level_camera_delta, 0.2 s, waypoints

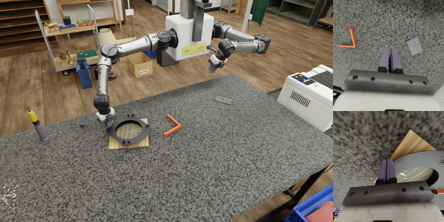R -351 887 922, 1 100 1, 69 -1 72, 1. L 288 653 1174, -31 93 20, 86 19 47, 6. Base. Camera 942, 0 65 76, 100 0 0

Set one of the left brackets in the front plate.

R500501500500500499503 L500500500500500500502
